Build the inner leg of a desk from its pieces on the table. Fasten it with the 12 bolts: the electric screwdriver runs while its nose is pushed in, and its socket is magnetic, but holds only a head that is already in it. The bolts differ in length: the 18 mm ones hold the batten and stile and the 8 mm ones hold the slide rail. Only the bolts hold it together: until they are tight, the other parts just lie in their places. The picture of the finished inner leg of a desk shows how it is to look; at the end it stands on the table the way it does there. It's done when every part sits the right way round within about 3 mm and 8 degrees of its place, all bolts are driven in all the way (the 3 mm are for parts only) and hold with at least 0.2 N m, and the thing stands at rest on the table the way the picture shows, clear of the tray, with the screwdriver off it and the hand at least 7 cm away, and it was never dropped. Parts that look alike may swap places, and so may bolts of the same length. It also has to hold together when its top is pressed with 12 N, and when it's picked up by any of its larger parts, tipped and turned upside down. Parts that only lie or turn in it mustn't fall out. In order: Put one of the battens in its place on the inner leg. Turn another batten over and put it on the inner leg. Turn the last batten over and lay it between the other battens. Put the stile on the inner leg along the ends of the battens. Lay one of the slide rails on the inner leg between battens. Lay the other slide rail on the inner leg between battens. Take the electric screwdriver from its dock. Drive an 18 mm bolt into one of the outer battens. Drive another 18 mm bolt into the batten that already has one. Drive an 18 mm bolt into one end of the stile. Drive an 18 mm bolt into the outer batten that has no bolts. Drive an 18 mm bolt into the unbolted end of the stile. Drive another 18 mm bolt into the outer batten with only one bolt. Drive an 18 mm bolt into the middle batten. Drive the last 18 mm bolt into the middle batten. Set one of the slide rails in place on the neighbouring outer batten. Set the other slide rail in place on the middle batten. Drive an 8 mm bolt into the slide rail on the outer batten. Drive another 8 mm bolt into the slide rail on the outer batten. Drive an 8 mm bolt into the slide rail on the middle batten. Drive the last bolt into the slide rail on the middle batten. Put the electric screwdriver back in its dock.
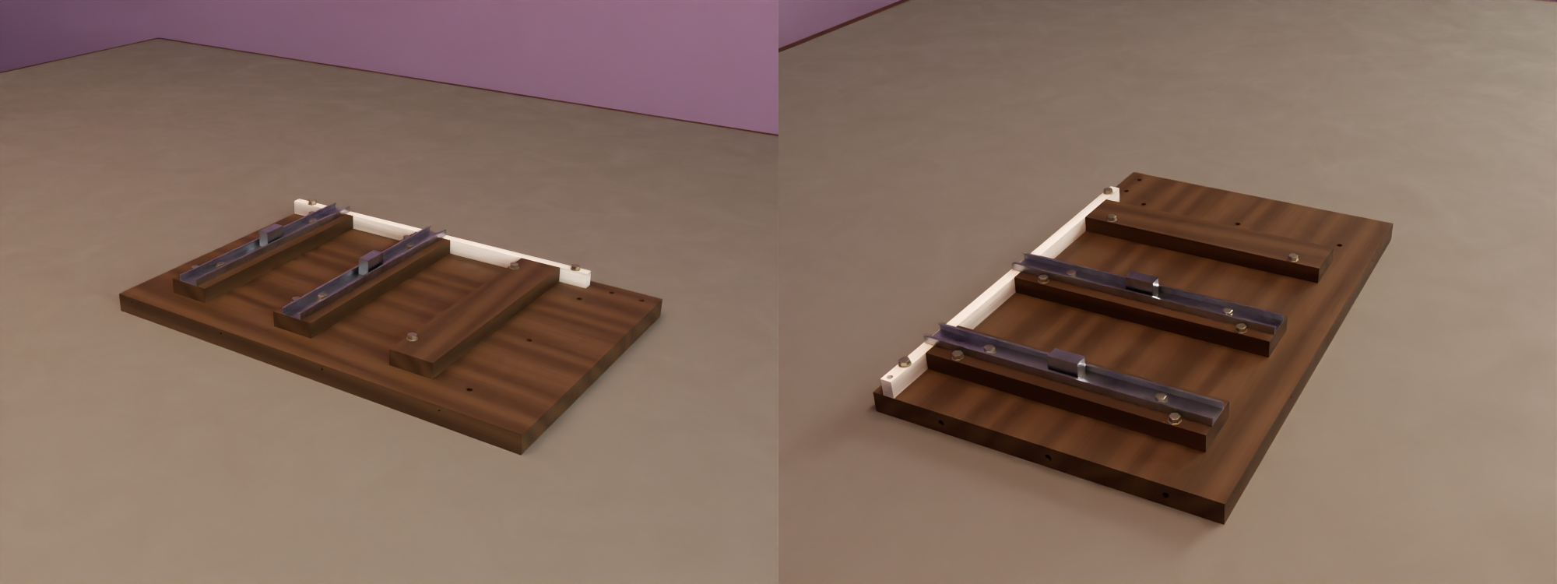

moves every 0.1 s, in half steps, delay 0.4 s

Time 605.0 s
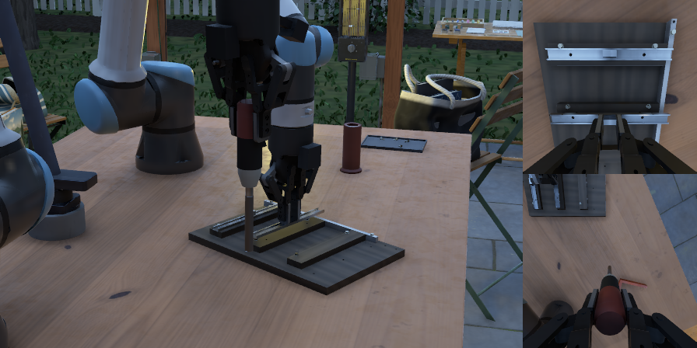C517 R500562500502600502572500431031 L516623585500600501569499572016

L499502503
hold
L496500502
hold
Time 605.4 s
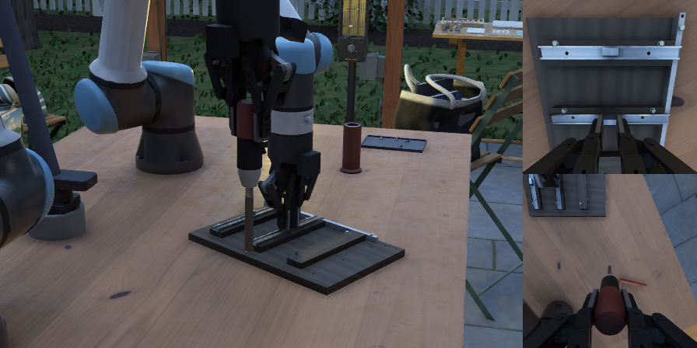C517 R500562500502600502572500431031 L516625585500600501569499572016

hold
L499502503
hold
hold
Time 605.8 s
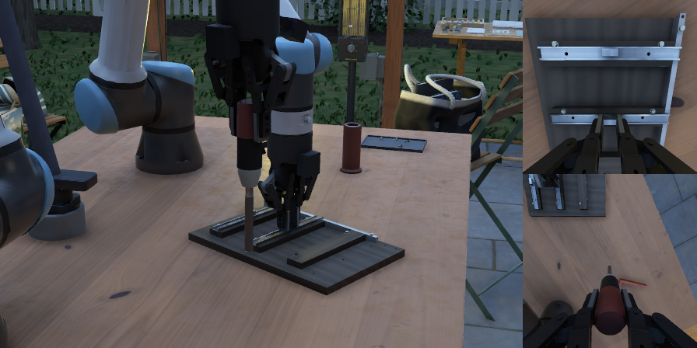C517 R500562500502600502572500431031 L516625585500600500569500572016

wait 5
L498500501501500502514
hold
L500500500
hold
hold
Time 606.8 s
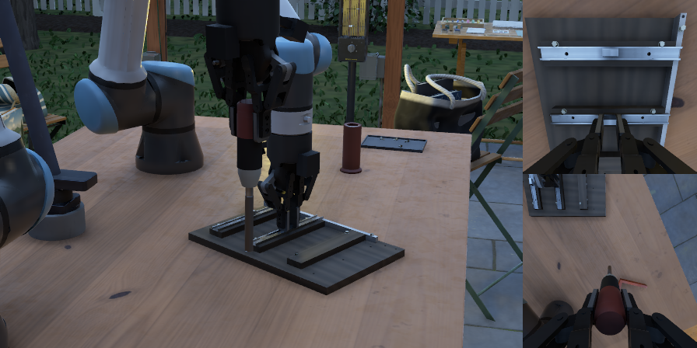C517 R500562500502600502572500431031 L516625585500600500569500572017

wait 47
L500498500
L500494500
L501482502
L502468504500498500500
L506456513500494500477
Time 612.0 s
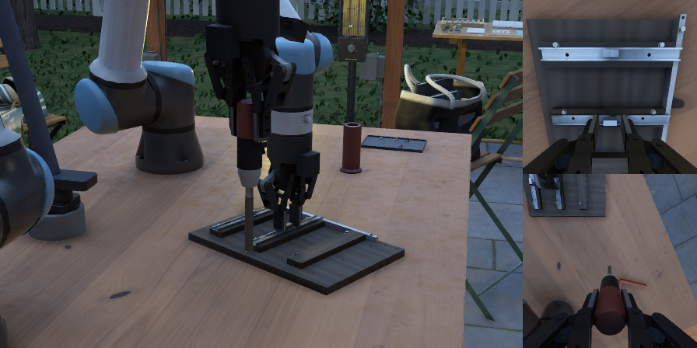C517 R500562500502600502572500431031 L515625585500600501569500572031

L512448528500486500500
L522452547502476499500
L532460565502466499500
L540468579500460500500
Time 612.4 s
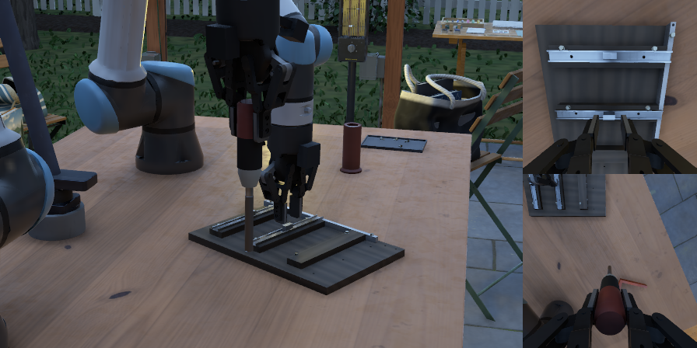C517 R500562500502600502572500431031 L516620586500600500569500573031

L544472588500456500500
L547472591503454501500
L548474592503452501500
L548474592502452499500
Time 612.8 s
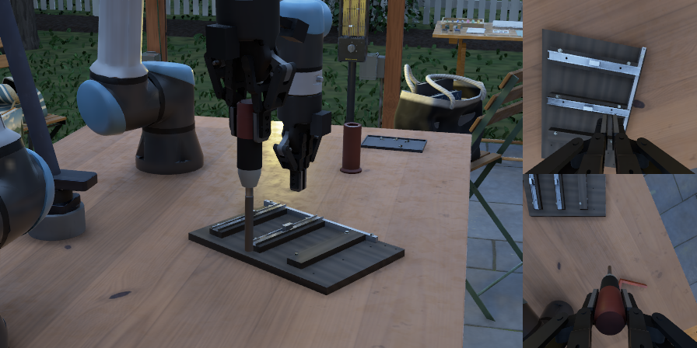C517 R500562500502600502572500431031 L521611597500600500552500585005

L544476592502454499500
L543474590503454501500
L542472593503454501500
L542470593502454499500
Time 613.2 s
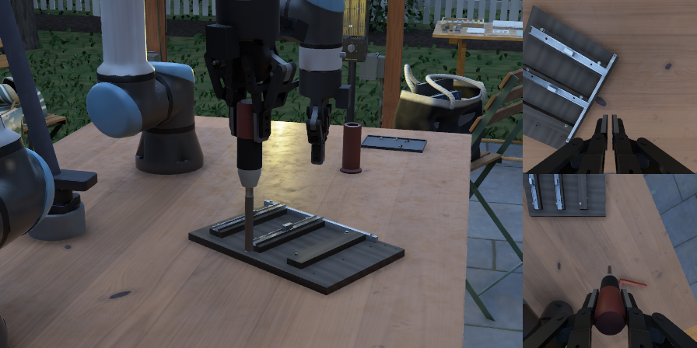C517 R500562500502600502572500431031 L531605617500600500520500598005

L541472591502454499500
L543478590503454501500
L545484590503454501500
L546492591502454499500
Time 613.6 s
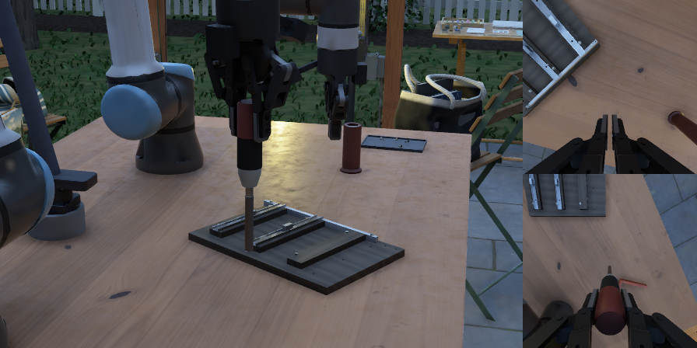C517 R500562500502600502572500431031 L540599637500600500486500599005

L543502590502454499500
L545516590503454501500
L547528589503454501500
L547534589502452499500
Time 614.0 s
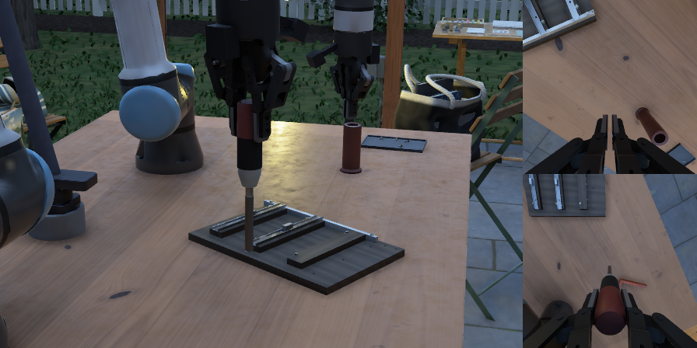C517 R500562500502600502572500431031 L549594657500600500453500588005

L544534588502452499500
L545534590502452499500
L542534589502454499500
L543536590502454499500
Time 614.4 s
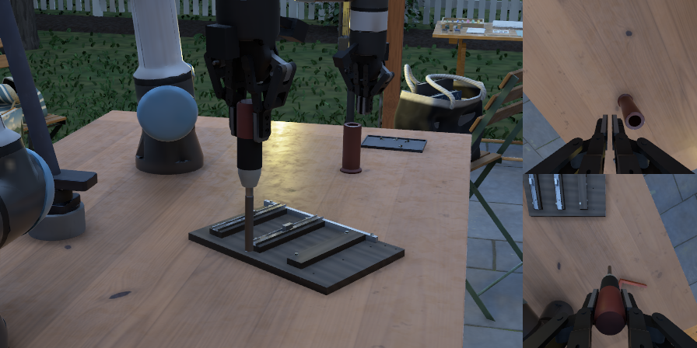C517 R500562500502600502572500431031 L558598676499600500425499566005

L544536588502454499500
L543536590502452499500
L543534590502452499500
L542534589501454497500
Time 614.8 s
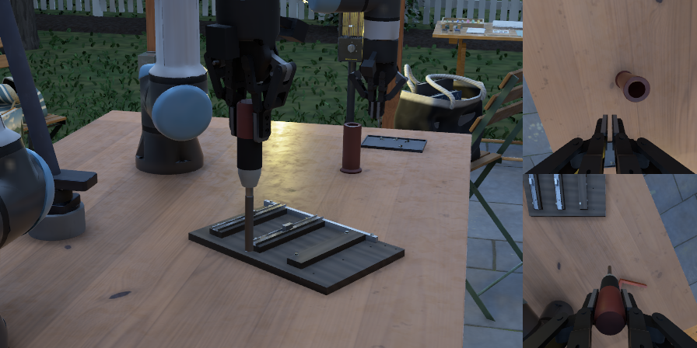C517 R500562500502600502572500431031 L568605696499600500407499536005

L544536588501454497500
L540536579502458499500
L535538566502466499500
L524538546502476499500
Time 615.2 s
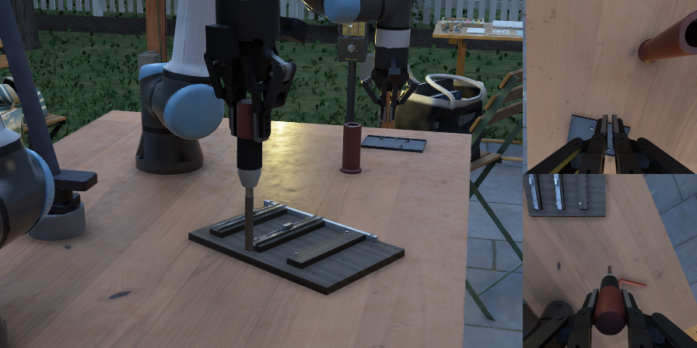C517 R500562500502600502572500431031 L577613716499600500400499500005

L514538527502486499500
L506530513502494499500
L501516502
L500506500
